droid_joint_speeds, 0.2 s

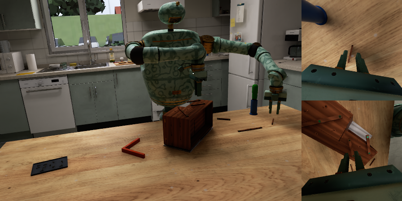R joints 96 8 -90 91 -126 108 137, 443 24 226, 0 0 -100, -100 -2 0, 18. L joints 70 73 -89 86 -118 76 -50, 430 497 58, 0 0 -100, 68 73 0, 26. Torso joints 327. Base. Camera 1523 -427 538, -94 17 -28, 20 98 -7

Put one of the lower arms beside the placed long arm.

[0.00, 0.00, 0.00, 0.00, 0.00, 0.00, 0.00, 0.84, -0.05, -0.03, 0.00, -0.04, 0.02, -0.06, 0.01, 0.80, 0.000, 0.000, 0.000, 0.00]
